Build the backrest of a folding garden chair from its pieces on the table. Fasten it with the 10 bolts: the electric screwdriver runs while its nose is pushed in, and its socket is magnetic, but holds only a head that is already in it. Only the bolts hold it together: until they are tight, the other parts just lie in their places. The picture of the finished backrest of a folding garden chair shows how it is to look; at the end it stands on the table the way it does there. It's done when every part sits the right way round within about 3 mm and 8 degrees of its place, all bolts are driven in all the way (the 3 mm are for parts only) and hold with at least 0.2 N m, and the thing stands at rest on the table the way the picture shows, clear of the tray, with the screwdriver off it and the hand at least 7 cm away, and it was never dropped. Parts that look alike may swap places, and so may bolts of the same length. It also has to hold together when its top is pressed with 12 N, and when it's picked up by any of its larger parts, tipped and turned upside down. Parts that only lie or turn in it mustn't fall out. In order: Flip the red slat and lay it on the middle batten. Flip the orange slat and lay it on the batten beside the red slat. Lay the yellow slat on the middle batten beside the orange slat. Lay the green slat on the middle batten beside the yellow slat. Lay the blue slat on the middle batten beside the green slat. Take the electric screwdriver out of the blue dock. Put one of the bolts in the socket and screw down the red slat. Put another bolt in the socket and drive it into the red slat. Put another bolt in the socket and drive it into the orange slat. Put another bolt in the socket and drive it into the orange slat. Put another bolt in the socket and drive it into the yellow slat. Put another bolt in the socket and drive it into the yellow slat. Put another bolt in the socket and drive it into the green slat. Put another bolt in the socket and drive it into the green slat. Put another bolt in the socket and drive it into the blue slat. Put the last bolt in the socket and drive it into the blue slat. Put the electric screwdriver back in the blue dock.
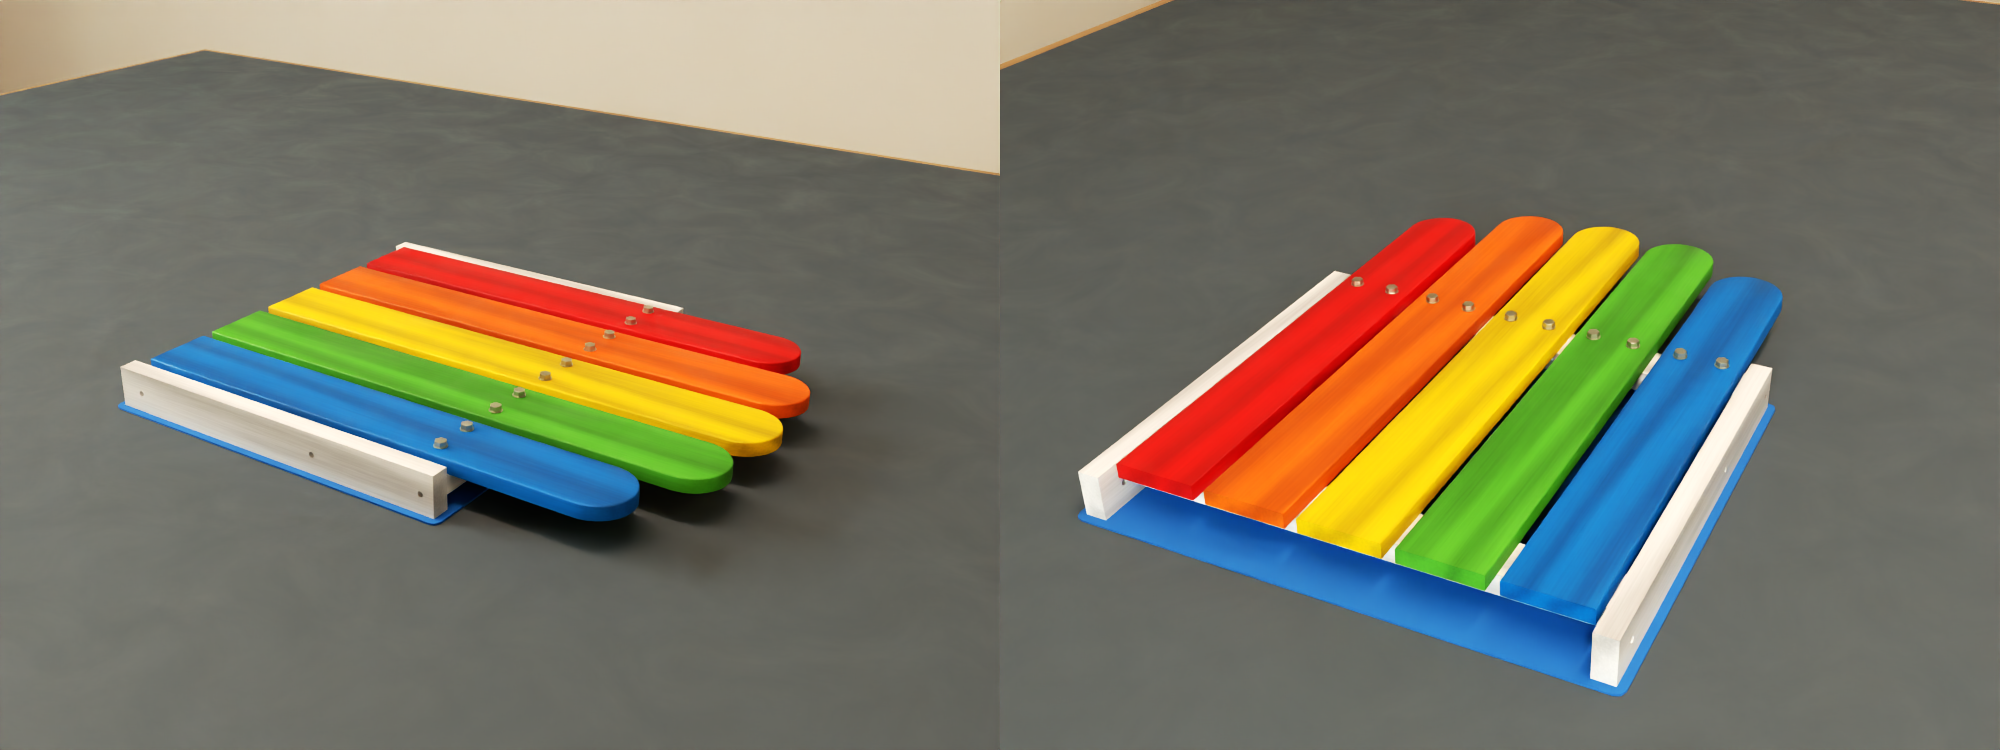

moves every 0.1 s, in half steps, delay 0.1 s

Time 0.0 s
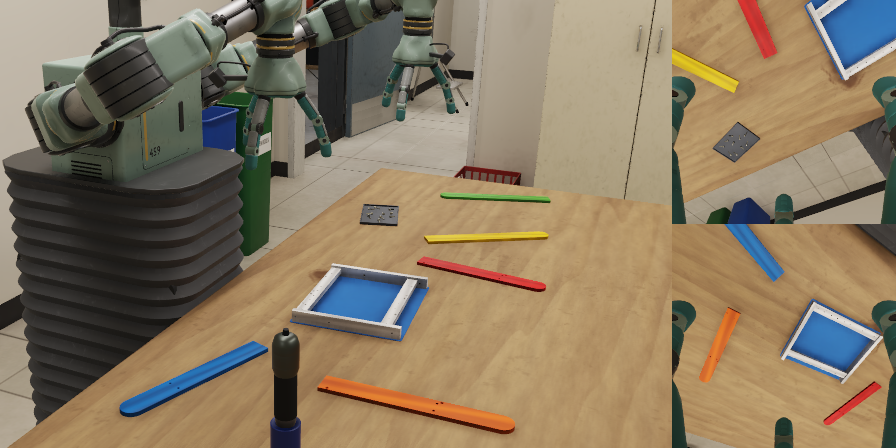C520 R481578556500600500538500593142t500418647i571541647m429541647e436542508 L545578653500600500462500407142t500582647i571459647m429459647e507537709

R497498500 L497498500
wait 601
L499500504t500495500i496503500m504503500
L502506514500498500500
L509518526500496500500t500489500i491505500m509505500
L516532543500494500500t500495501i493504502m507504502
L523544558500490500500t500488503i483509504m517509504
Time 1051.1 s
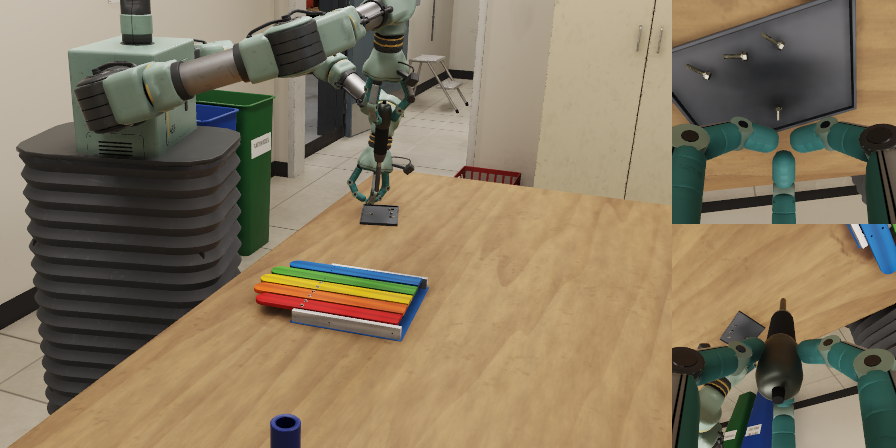C520 R530584659497597523400498495028t500475644i518510643m482510643e485541594 L527658733483598494515497401012t500514633i512493633m488493633e484567770

Rt499517492
Rt499517492
Rt499517492
Rt499517492
Rt499517492
Rt499517492
Rt499517492
Rt499517492
Rt499517492
Rt499517492
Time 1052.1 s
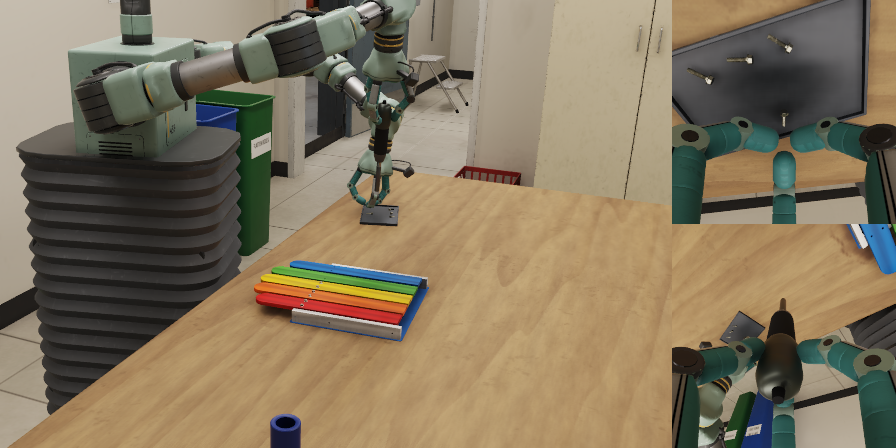C520 R530584659497597523400498495028t500475644i518510643m482510643e485541594 L528659733483598494515497401012t500514633i512493633m488493633e484567770

Rt499517492
Rt499517492
Rt499517492
Rt499517492
Rt499517492
Rt499517492
Rt499517492
Rt499517492m516487490
Rt499517492
Rt499517492
Rt499517492
Rt499517492
Rt499517492
Rt499517492
Rt499517492
Rt499517492 L497498498
Rt499517492 L498504496
Rt499517492 L499510494502498501500
Rt499517492 L499514494502496501500
Rt499517492 L499516494
Rt499517492 L500516497501496498500
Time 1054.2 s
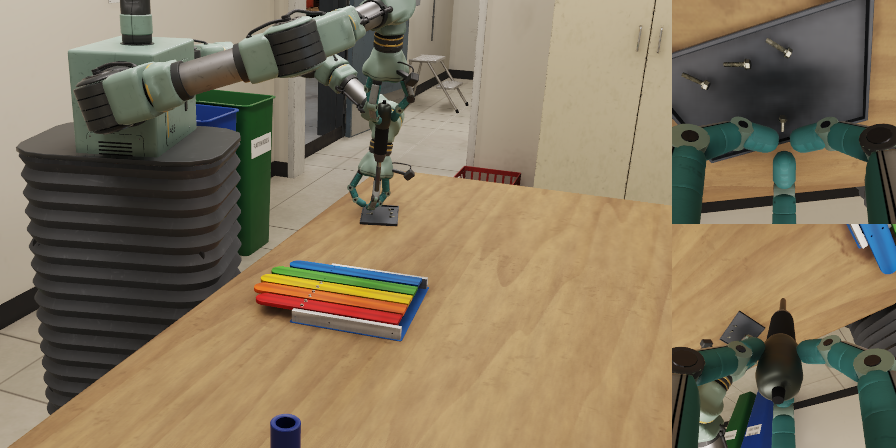C520 R530584659497597523400498495028t500475644i518510643m482510643e485541594 L528662733483598494516497401012t500514633i512493633m488493633e485569768

Rt499517492 L498514499
Rt499517492 L497510500
Rt499517492 L498506499
Rt499517492
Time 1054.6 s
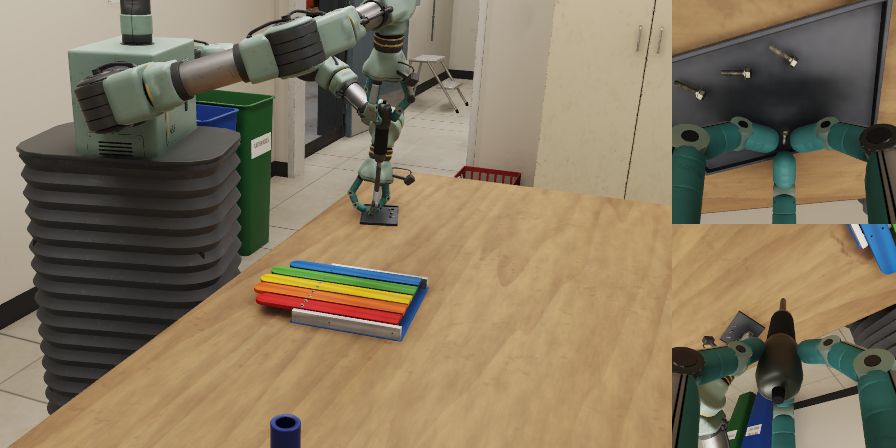C520 R530584659497597523400498495028t500475644i518510643m482510643e485541594 L528664733483598495518498402012t500514633i512493632m488493633e485570768

Rt499517492 L497500498
Rt499517492
Rt499517492
Rt499517492
Rt499517492 Lt500495500i497502501m504502501
Rt499517492
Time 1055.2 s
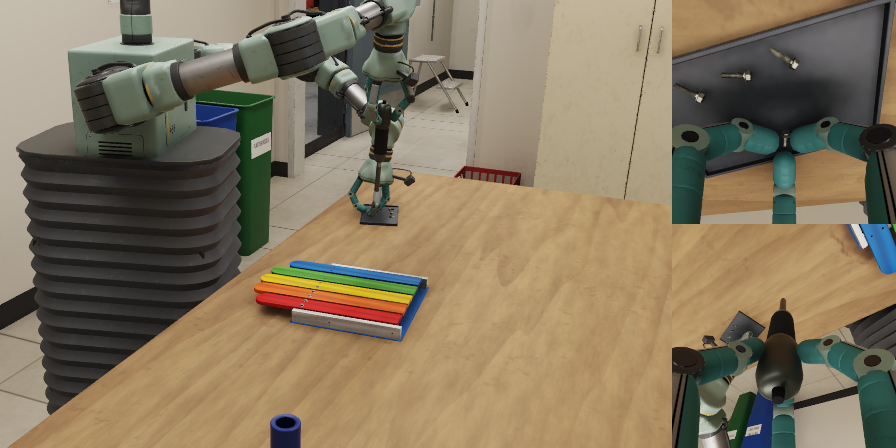C520 R530584659497597523400498495028t500475644i518510643m482510643e485541594 L528665732484599495518498402010t500513633i511494632m489494632e485570768

Rt499517492 Lt500495500i497502501
Rt499517492 Lt500495500i496502501m505502500
Rt499517492 Lt500495500i496502501m505503500
Rt499517492 Lt500499499i500501500m501501499
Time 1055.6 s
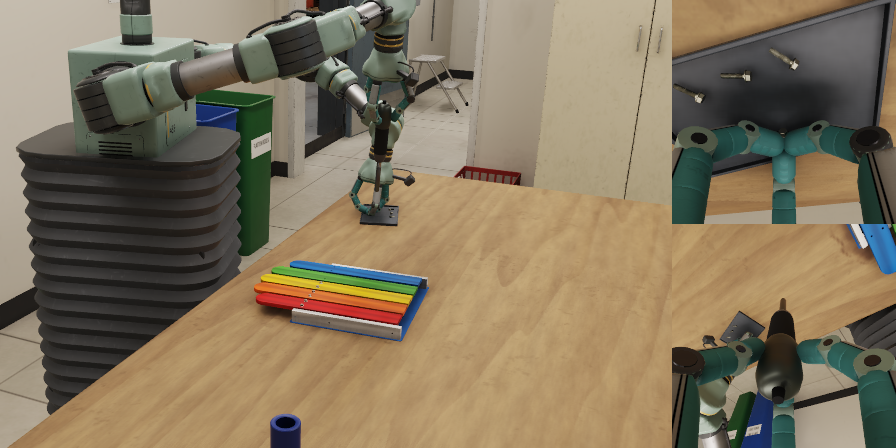C520 R530584659497597523400498495028t500475644i518510643m482510643e485541594 L528665732484599495518497402000t500507633i507496633m493496634e485570768

Rt499517492 Lt500498497i497503496m504503495
Rt499517492
Rt499517492 L496498499t500496498i495503497m506503496
Rt499517492 L496494499
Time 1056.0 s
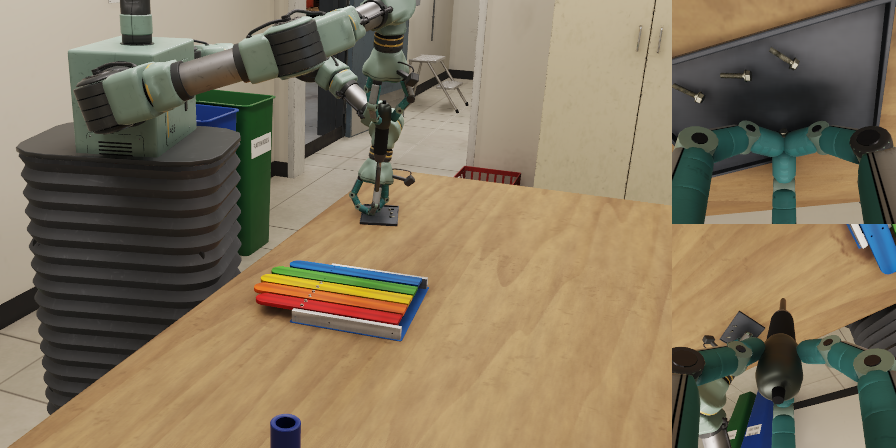C520 R530584659497597523400498495028t500475644i518510643m482510643e485541594 L528665732484598495518498402000t500508632i507496632m493496632e485570768

Rt499517492 L496488499
Rt499517492 L498482499
Rt499517492 L498474499i495504496
Rt499517492 L497466498
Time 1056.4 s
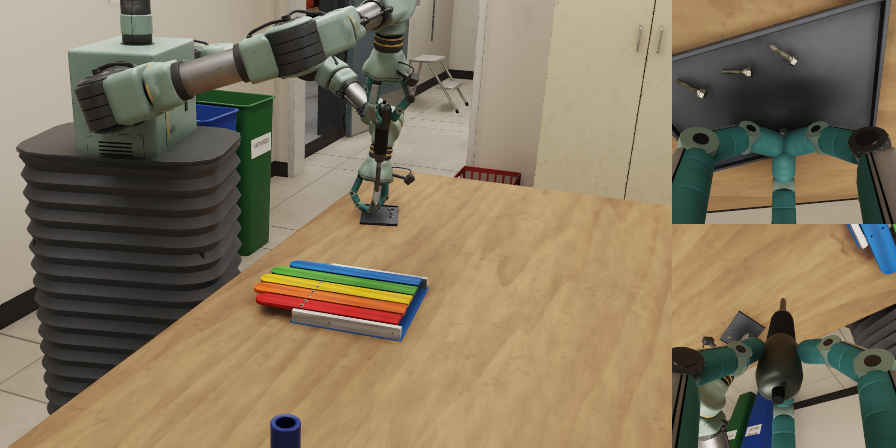C520 R530584659497597523400498495028t500475644i518510643m482510643e485541594 L528663733483598495518498402000t500507633i507496633m493496633e485569768

Rt499517492 L497464498
Rt499517492 L498466499
Rt499517492 L498474499
Rt499517492
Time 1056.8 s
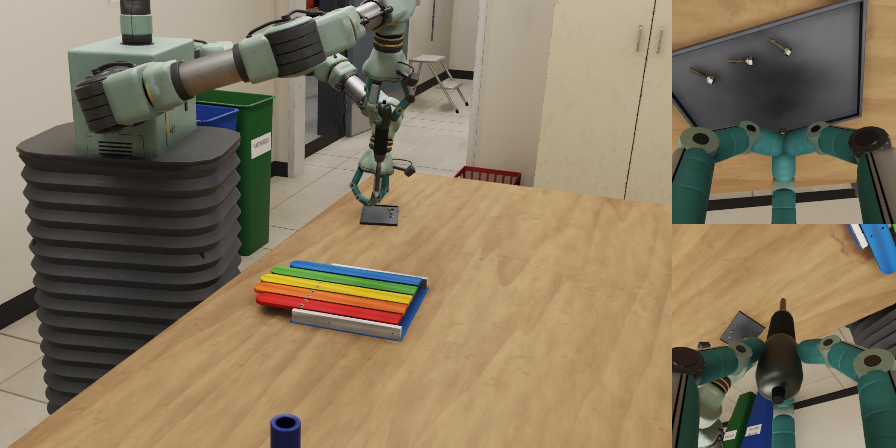C520 R529584659497597523400498495028t500475644i518510643m482510643e485541594 L528657733484598495518498402000t500507633i507496633m493496633e484566769

Rt499517492 L497490498
Rt499517492
Rt499517492
Rt499516492
Rt499516492
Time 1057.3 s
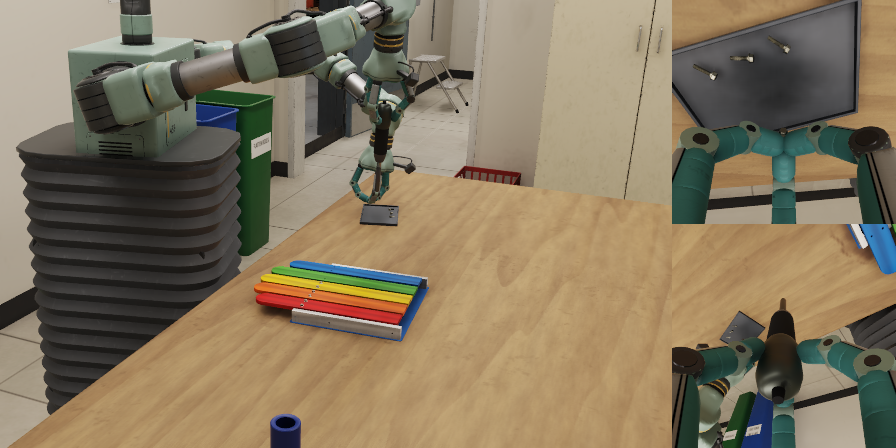C520 R530584659497597523400498495028t500475644i518510643m482510643e485541594 L528656732483598495518498402000t500507633i507496633m493496633e484566769

Rt499516492 Li495504495
Rt499516492
Rt499516493
Rt499516493
Rt499516493
Rt499516493
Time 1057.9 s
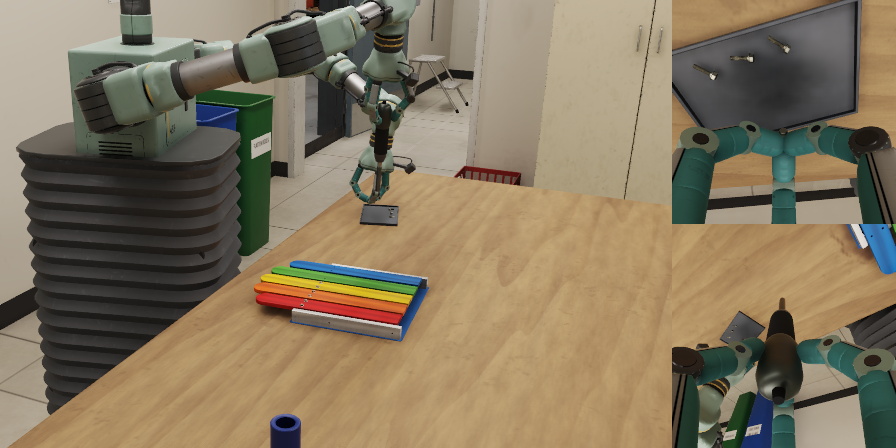C520 R530584659497597523400498495028t500475644i518509643m482510643e485541594 L528656732483598495518498402000t500507633i507496633m493496633e484566769

Rt499516493
Rt499516493
Rt499516493
Rt499516493
Rt499516493 Li494504495
Rt499516492m516487489
Rt499516492 Lt500497499
Rt499516493 L496492495498504499500
Rt499516493 L496484492494510498500
Rt499516493 L497474480486524492500
Rt499516493 L497466466478538487500
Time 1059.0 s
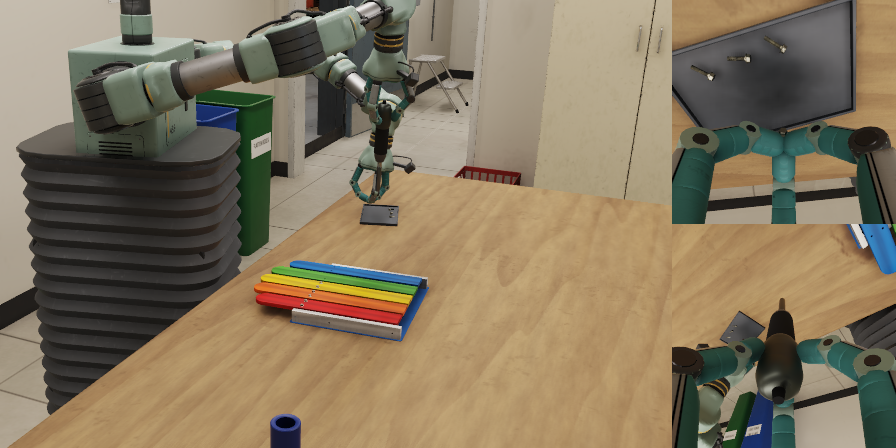C520 R530584659497597523400498495028t500475644i518509643m482510643e485541594 L528655732484598493514495401000t500507633i507496633m493496633e483565770

Rt499516493 L497458446466554478500
Rt499516493 L496450426456564471500
Rt499516493 L496448409449566464500
Rt499516493 L497452397446560459500
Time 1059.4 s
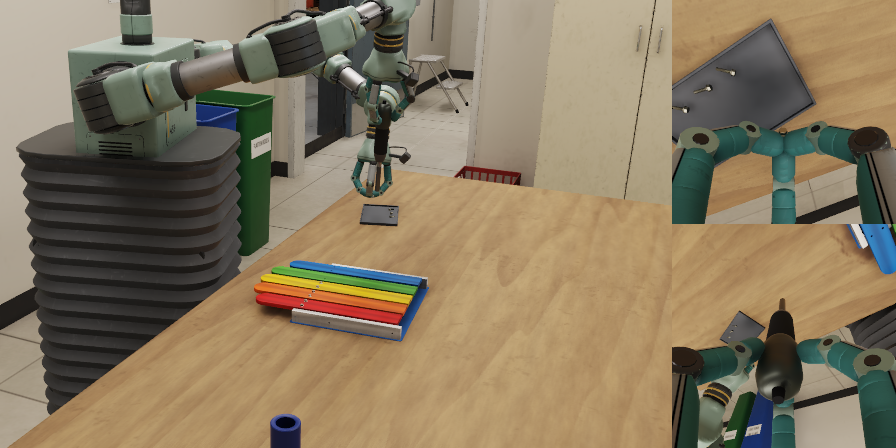C520 R530584659497597523400498495028t500474644i518509643m482510643e485541594 L528648721492597476479475406000t500507633i507496633m493496633e479565776

Rt499516493 L496458392444550455500i494505494
Rt499516493 L496460389443540452500
Rt499516493 L495466386442530451500
Rt499516493 L496474384443524449500
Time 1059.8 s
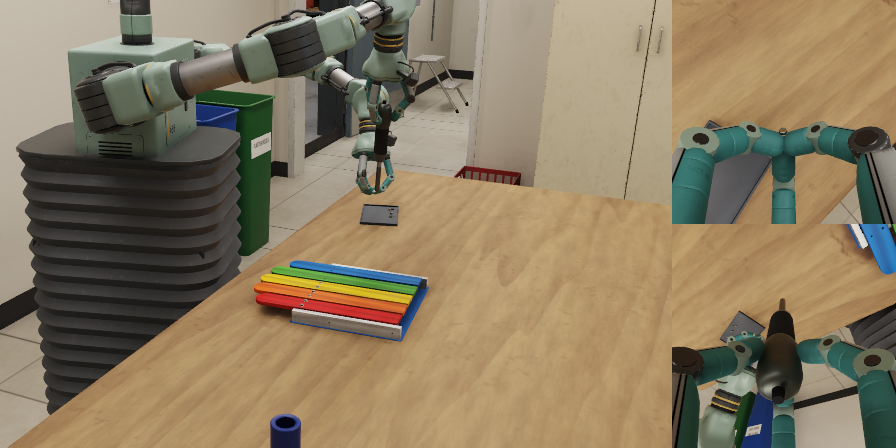C520 R530584659497597523400498495028t500474644i518509643m482510643e485541594 L528641701506584445443458430000t500507633i507496633m493496633e475573780

Rt499516493 L497486387448518453500
Rt499516493 L499496394454512458500e506572485
Rt499516493 L501502410464508467500
Rt499516493 L502508425473504476500
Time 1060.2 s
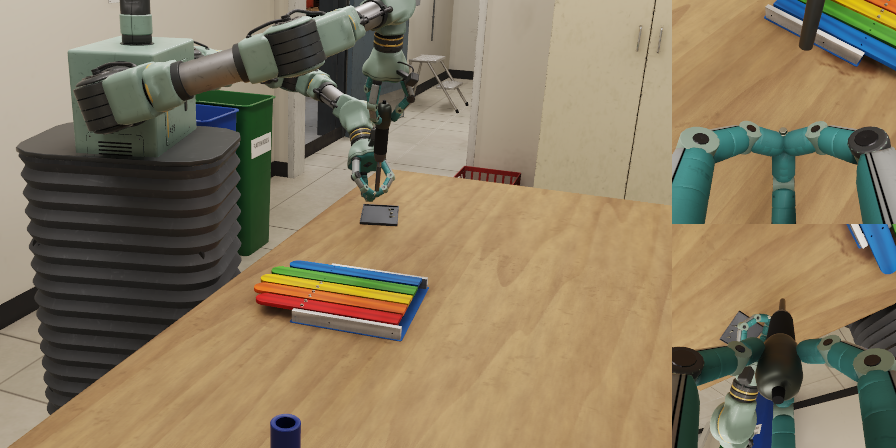C520 R530584659497597523400498495028t500474644i518509643m482510643e485541594 L529638683517562424425458449000t500507633i507496633m493496633e474582780

Rt499516493 L502508450483502486500
Rt499516493 L499508467
Rt499516493 L499504484
Rt499516493
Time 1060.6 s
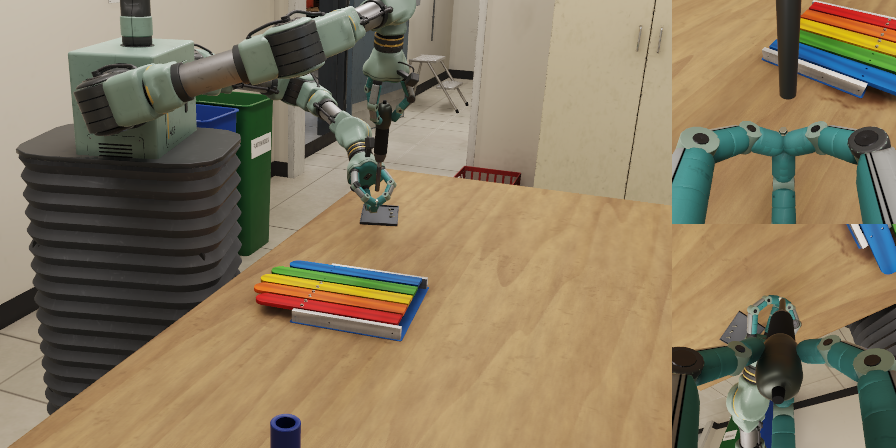C520 R530584659497597523400498495028t500474644i518509643m482510643e485541594 L530639673522550416420460456000t500507633i507496633m493496633e476589776

Rt499516493
Rt499516493
Rt499516493
Rt499516493
Rt499516493
Rt499516493
Rt499516493
Rt499516493
Rt499516493 L498496496
Rt499516493
Rt499516493
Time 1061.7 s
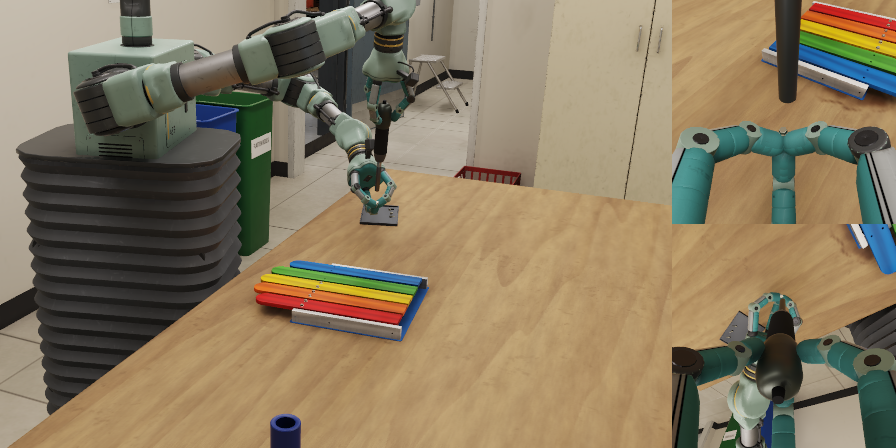C520 R530584659497597523400498495028t500474644i518509643m482510643e485541594 L530640672522550416420460456000t500507633i507496633m493496633e476590776

Rt499516493
Rt499516493
Rt499516493
Rt499516493
Rt499516493
Rt499516493
Rt499516493
Rt499516493
Rt499516493
Rt499516493
Rt499516493
Rt499516493
Rt499516493
Rt499516493
Rt499516493
Rt499516493
Rt499516493
Rt499516493
Rt499516493
Rt499516493
Rt499516493
Rt499516493
Rt499516493
Rt499516493
Rt499516493
Rt499516493
Rt499516493
Rt499516493 L495490497500502497500
Rt499516493 L495484494
Rt499516493 L494474491499502494500
Rt499516493 L495470489497502493500
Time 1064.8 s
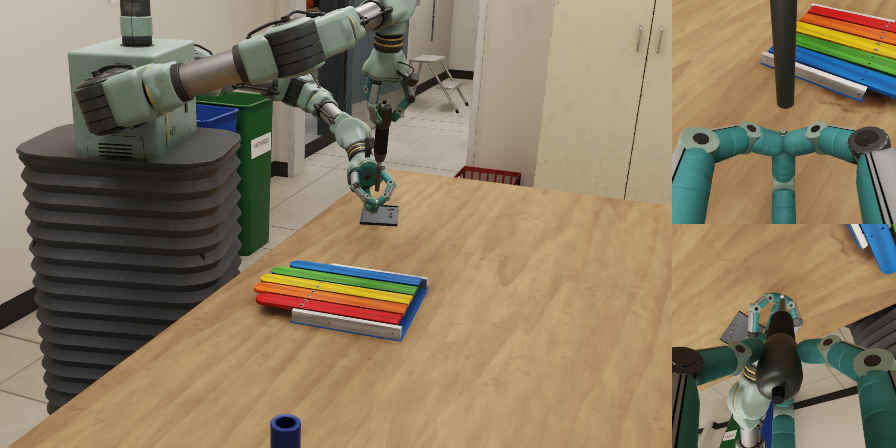C520 R530584659497597523400498495028t500474644i518509643m482510643e485541594 L530638671522549416419461457000t500507633i507496633m493496633e476589776

Rt499516493 L495470489
Rt499516493 L495474489498502496500
Rt499516493 L496478492500500497500
Rt499516493 L496482495
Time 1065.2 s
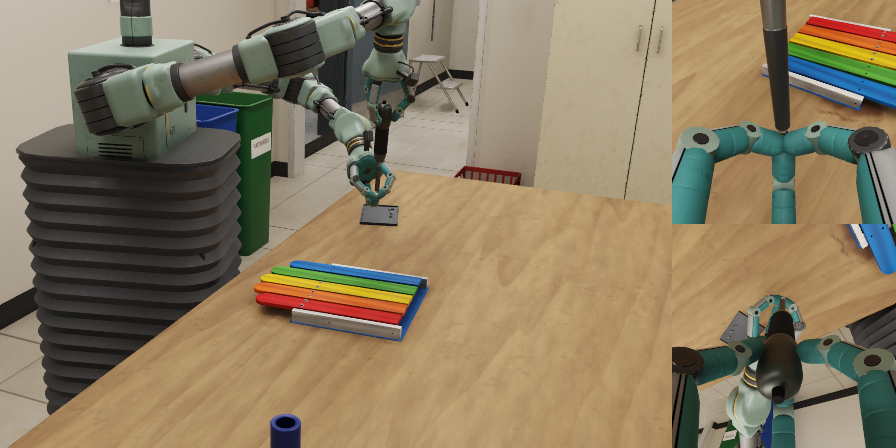C520 R530584659497597523400498495028t500474644i518509643m482510643e485541594 L529634670522547415417463458000t500507633i507496633m493496633e477588776

Rt499516493 L495488497
Rt499516493
Rt499516493 L497494498
Rt499516493
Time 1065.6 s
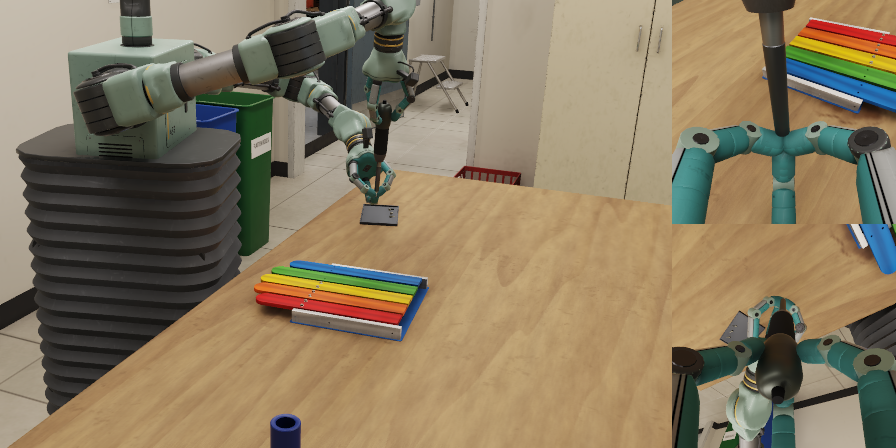C520 R530584659497597523400498495028t500474644i518509643m482510643e485541594 L529633670523547415417463457000t500507633i507496633m493496633e477587776

Rt499516493
Rt499516493
Rt499516493
Rt499516493
Rt499516493
Rt499516493
Rt499516493
Rt499516493m515487490
R495498497t499516493
R497498493t499516493
R499500492t499516493
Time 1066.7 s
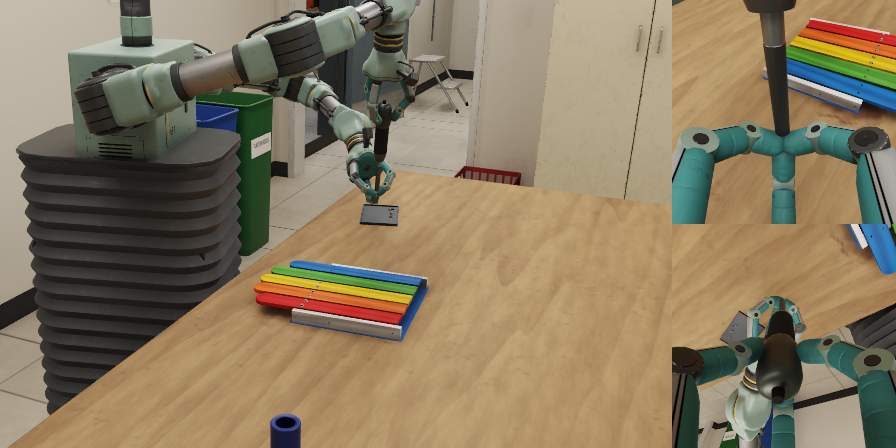C520 R529584659497597523400498495028t500474644i518509643m482510643e485541594 L529632670523547415417463457000t500507633i507496633m493496633e477587776

R500500490t499516493
R498500489t499516493
R497500490500508503500t499516493
R497498493499524504500t499516493
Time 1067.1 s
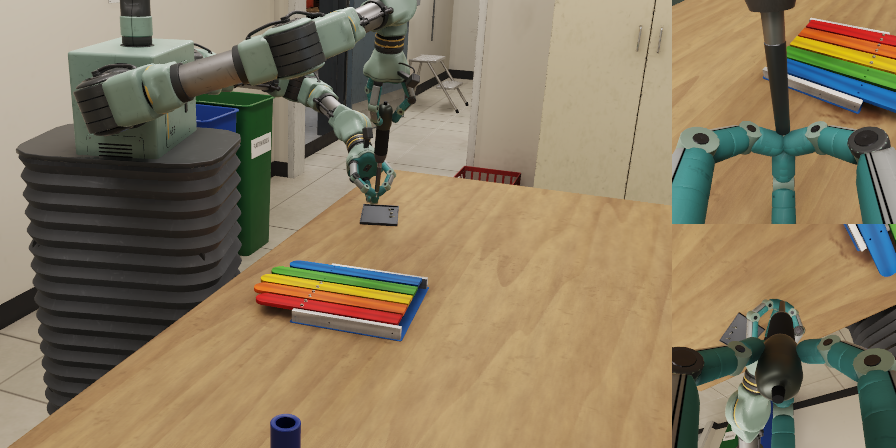C520 R530585658497597523400498496028t500474644i518509643m482510643e485542593 L529632670523547415417463457000t500507633i507496633m493496633e477587776

R497498498500538507500t499516493
R496496502499544509500t499516493
R494496505499544509500t499516493
R494496505499544509500t499516493
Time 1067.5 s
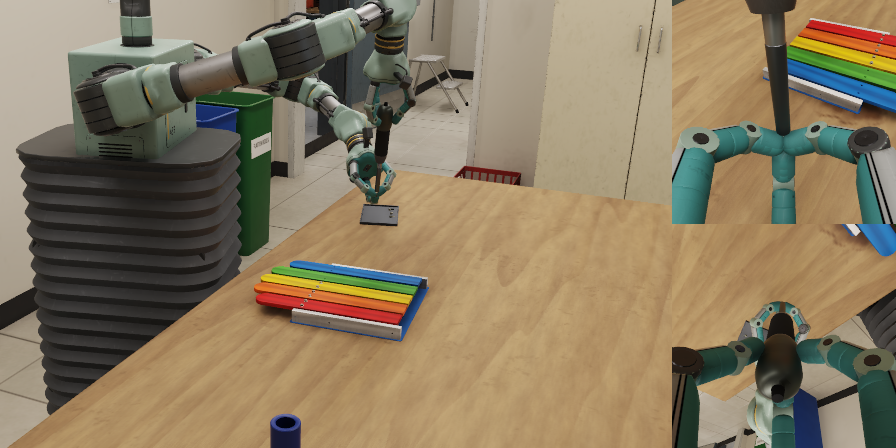C520 R530585658498597523402493521028t500474644i518509643m482510643e485542593 L529632670523547415417463457000t500507633i507496633m493496633e477587776

R495496504499546509500t499516493
R496496502499546509500t499516493
R496496502499546509500t499516493
R496496502499544509500t499516493
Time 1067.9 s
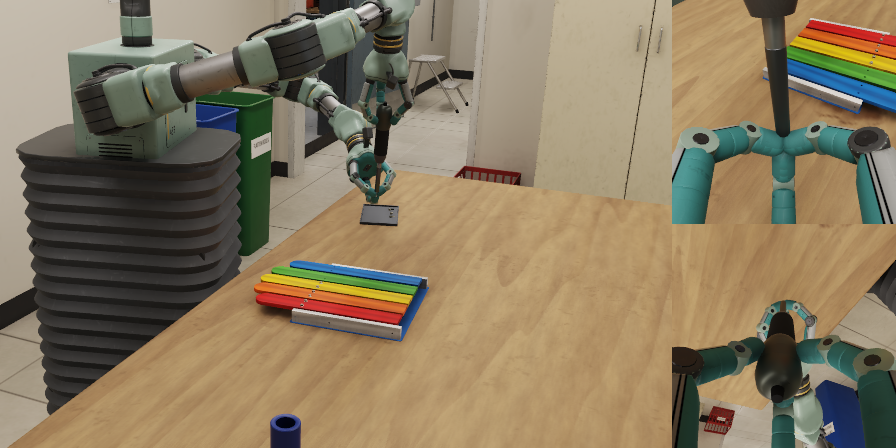C520 R530585659499597522413488547028t500474644i518509643m482509643e485542594 L529632670523547415417463457000t500507633i507496633m493496633e477587776

R496498502499544509500t499516493
R497498500499544509500t499517493i487492493
R497498500499546509500t499517493
R498498499499546509500t499517493
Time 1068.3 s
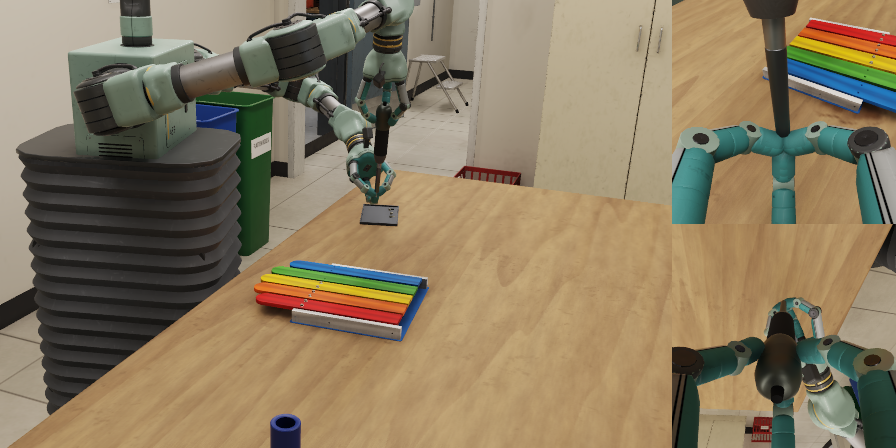C520 R530585660499598522430484570028t500474645i518509643m482509643e485543594 L529632670523547415417463457000t500507633i507496633m493496633e477587776

R497496500499546509500t499517493 Li493505494
R498496499499544509500t499517493 Li494505494
R496496499500536507500t499517492
Rt499517492 Li493505493m506504495
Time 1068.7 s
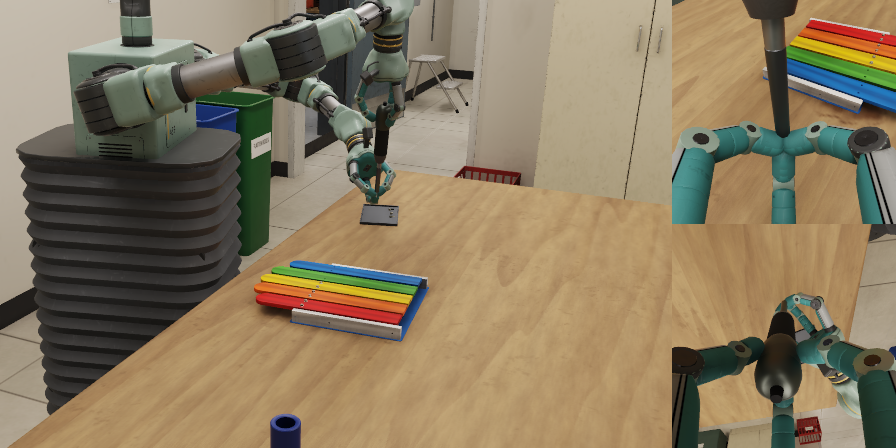C520 R530585660499598521450481585028t500474645i518509643m482509643e485543595 L529632670523547415417463457000t500507633i507496633m493496633e477587776

Rt499517492
Lt500497498i492506492m507505494
Rt499517493 Lt500496498m508505494
Rt499517493 Lt500495497i491506491m509505493
Re493476507 Li490507491m509506493
Rt499517492 Lt500494497i489507490m510506492
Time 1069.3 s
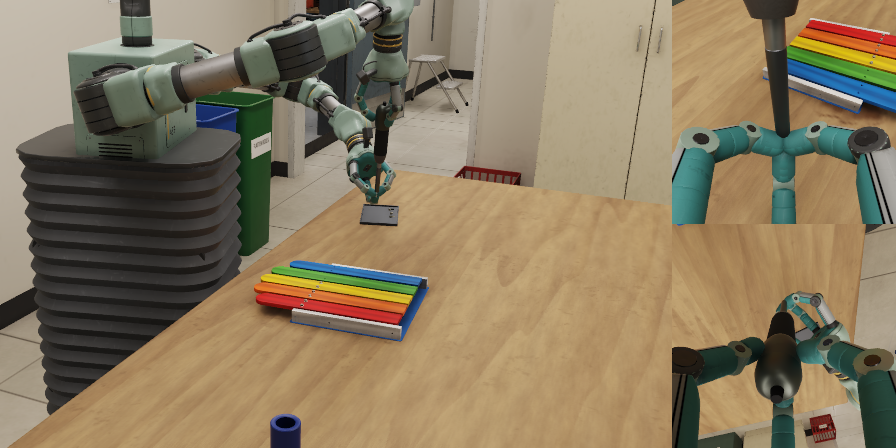C520 R530585660499598521455481587028t500474645i518509643m482509643e485542595 L529632670523547415417463457000t500507633i506496633m493496633e477587776

Rt499517492 L497496498
Rt499517492
Rt499517492 L497498498498500499500t500496498i491506492m508505494
Rt499517492 L498498496496500499500t500497499i493506493m507504495
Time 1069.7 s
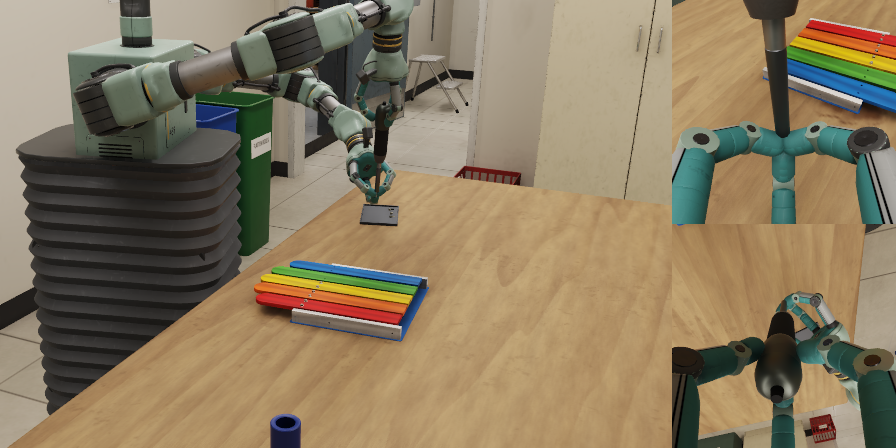C520 R530585660499598521455481587028t500474645i518509643m482509643e484540595 L529632670523547415417463458000t500507633i506496633m493496633e477587776

Rt499517492 L496498495490500497500t500498499i494505494m506504496
Ri488491493 L496498495485500497500i495504495m505503496
L497498498482500494500i496504496m504503497
Rt499517493 L497496498482502494500i496503496
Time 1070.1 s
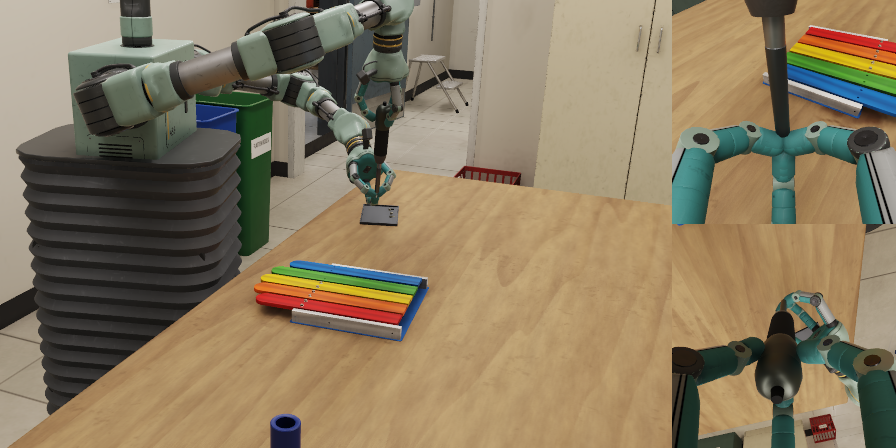C520 R530585660499598521455481587028t500474644i518509643m482509643e484540595 L529633669523541412417461460000t500507633i506496633m493496633e474593777

Rt499517493 L497496498483502496500t500499499
L498498496488500496500i497502498m503502498
Rt499517492 L498502496
Rt499517492 L498508499
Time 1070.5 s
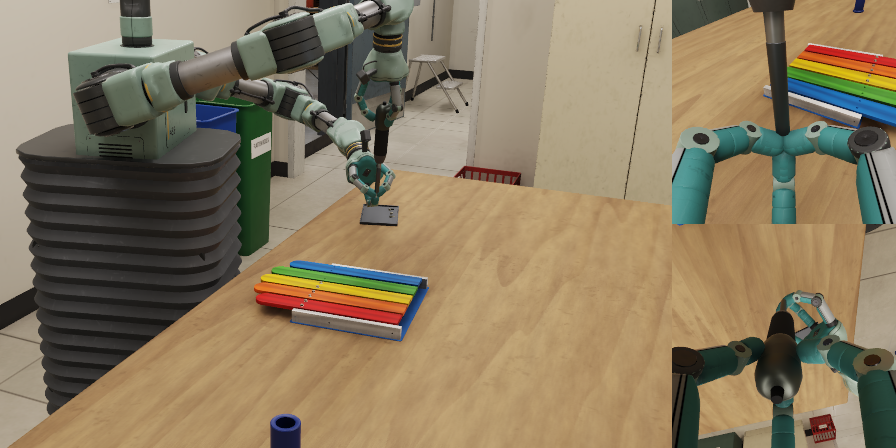C520 R530585660499598521455481587028t500474645i518509643m482509643e484540595 L529632669524532408416460464000t500507633i507496633m493496633e471601777

Rt499517492 L496516502
Rt499517492 L497528508502500501500
R497494498t499517492 L496530509504500501500
Rt499517492 L496528509506500502500t500498499i498501499
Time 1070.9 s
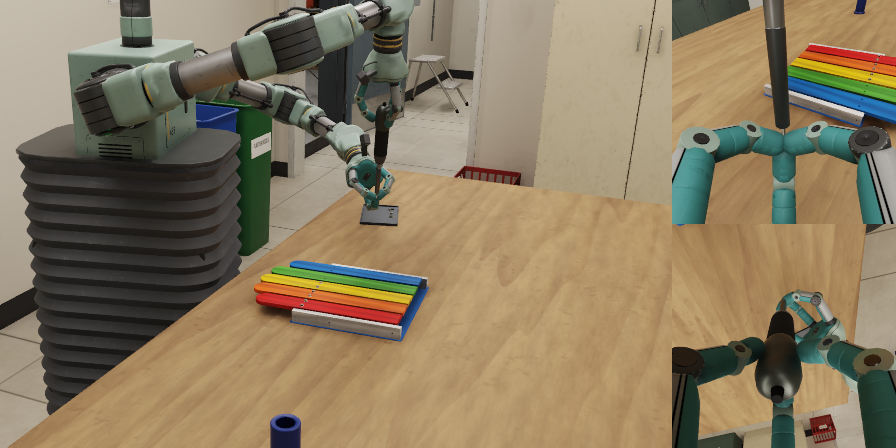C520 R530585660499598521455481587028t500474645i518509643m482509643e484540595 L529636670524532408416460464000t500508633i506497633m493496633e470603776

Rt499517493 L495518504
Rt499517492 L496510502i498501499
Rt499517492
Rt499517492
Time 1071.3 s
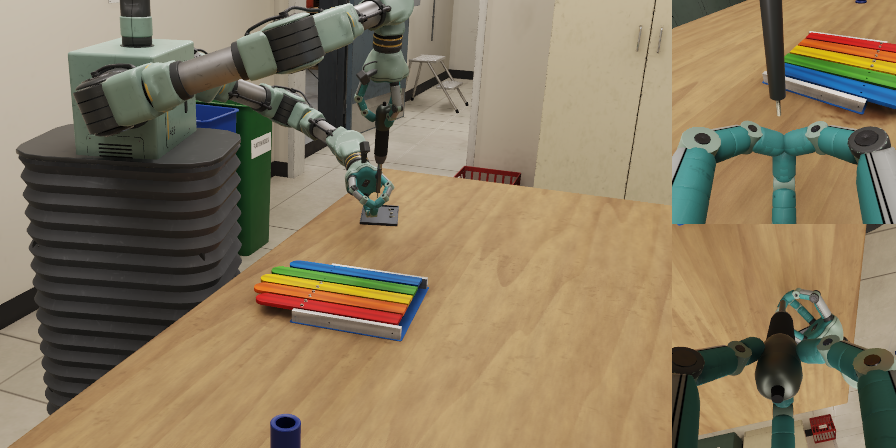C520 R530585660499598521455481587028t500474645i518509643m482509643e484540595 L529640671523534409416460463000t500507633i506497633m493496633e470604776

Rt499517493
Rt499517493
Rt499517493 L497496498
Rt499517492
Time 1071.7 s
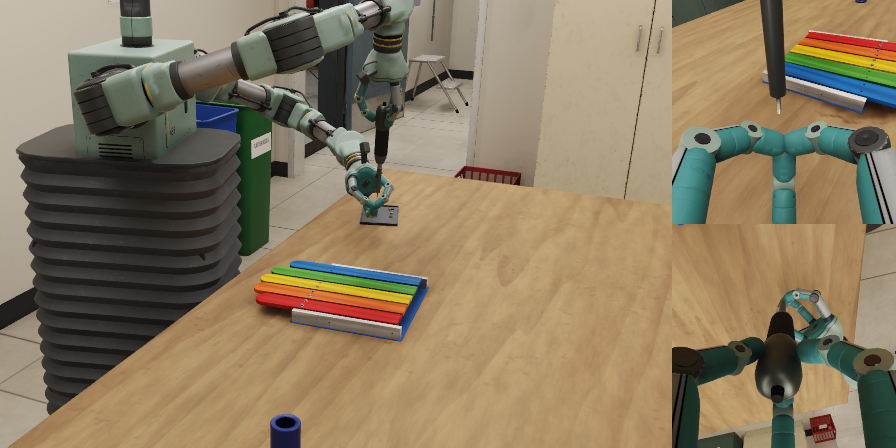C520 R530585660499598521455481587028t500474645i518509643m482509643e484540595 L529640671523534409416460463000t500507633i506497633m493496633e470604776

Rt499517492
Rt499517492i487492493
Rt499517492
Rt499517492
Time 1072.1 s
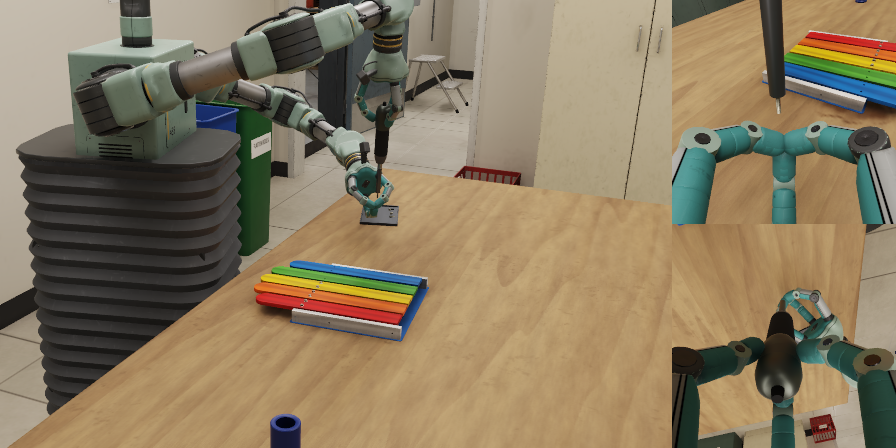C520 R530585660499598521455481587028t500474645i518509643m482509643e484540595 L529640671523534409416460463000t500507633i506497633m493496633e470604776

hold
Rt499517493
Rt499517493
hold
hold
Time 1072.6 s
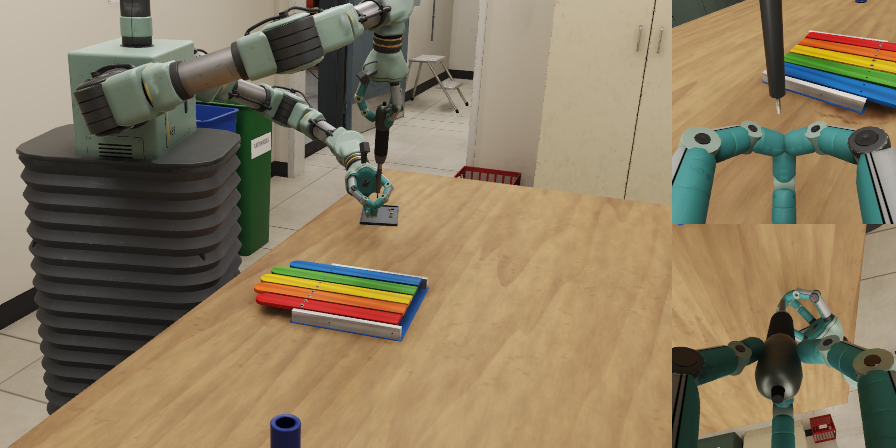C520 R530585660499598521455481587028t500474645i518509643m482509643e484540595 L529640671523534409416460463000t500507633i506497633m493496633e470604776

Rt499517492m515488491
Rt499517492
Rt499517492i488491493
Rt499517492m515488490
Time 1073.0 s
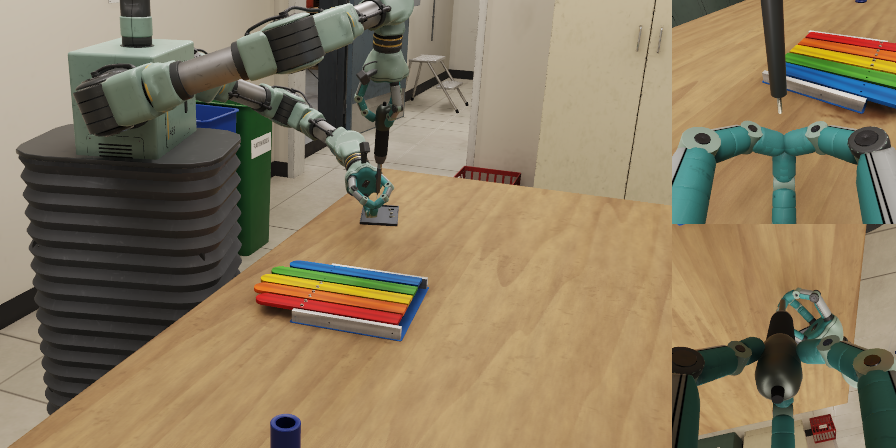C520 R530585660499598521455481587028t500474644i518509643m481510643e484540595 L529640671523534409416460463000t500507633i506497633m493496633e470604776

Rt499517493
Rt499517493
Rt499517493
Rt499517492
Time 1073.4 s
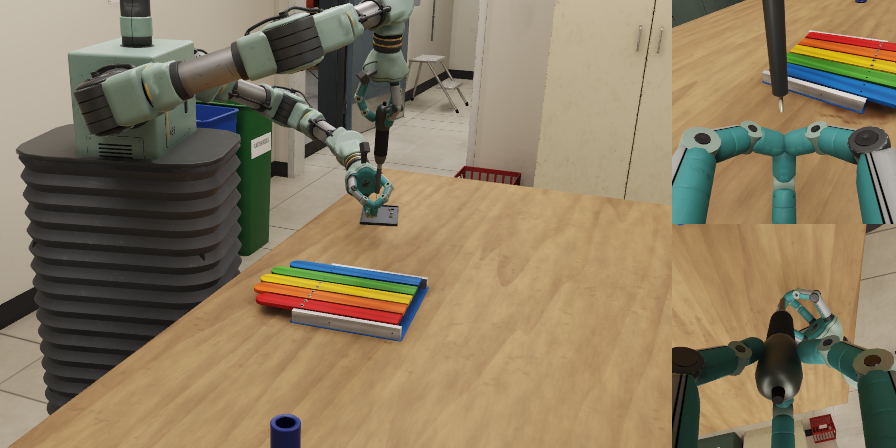C520 R530585660499598521455481587028t500474645i518509643m481510643e484540595 L529640671523534409416460463000t500507633i506497633m493496633e470604776

Rt499517492
Rt499517492
Rt499517492
Rt499517492
Rt499517492
Rt499517492m516488490
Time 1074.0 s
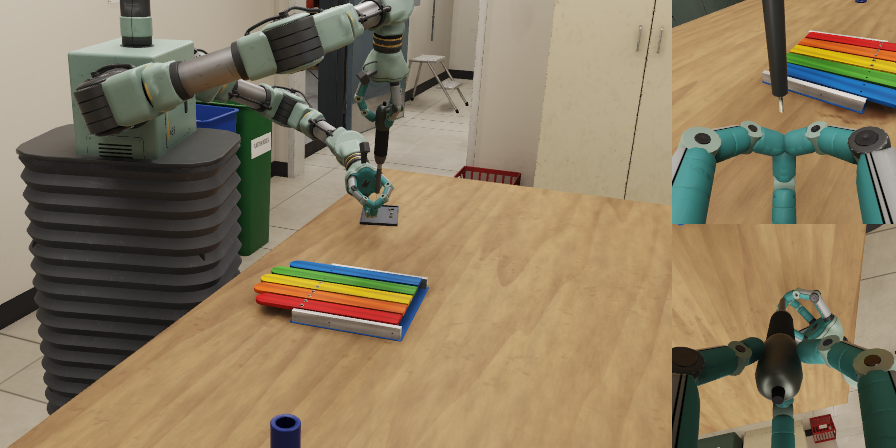C520 R530585660499598521455481587028t500475644i518509643m482510643e484540595 L529640671523534409416460463000t500507633i506497633m493496633e470604776

Rt499516492
Rt499516492
Rt499516493
Rt499516493
Rt499516493
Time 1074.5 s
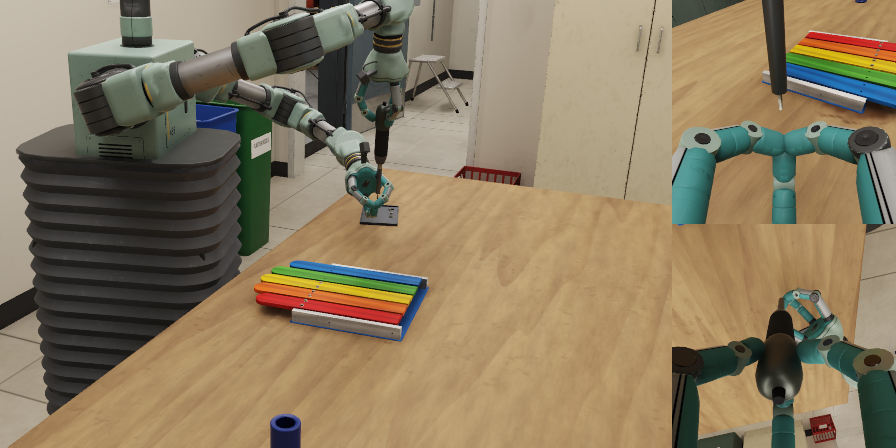C520 R530585660499598521455481587028t500474644i518509643m482510643e484540595 L529640671523534409416460463000t500507633i506497633m493496633e470604776

Rt499516493
Rt499516493
Rt499516493 Lt500497498i497501498m504502497
Rt499516493 L495496504t500494495i493504494m509505493
Rt499516493 L492494511t500491493i489506490m513507489
